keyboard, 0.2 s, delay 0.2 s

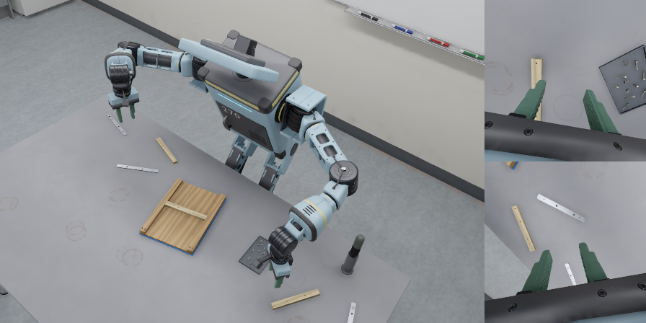R -393 1180 1429, 1 100 0, -85 1 -53, 42. L 206 1354 823, 0 100 1, -23 -1 97, 58. Base. Camera 2212, 5 70 71, 100 -7 0

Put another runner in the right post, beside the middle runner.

L> d18 s14 q2
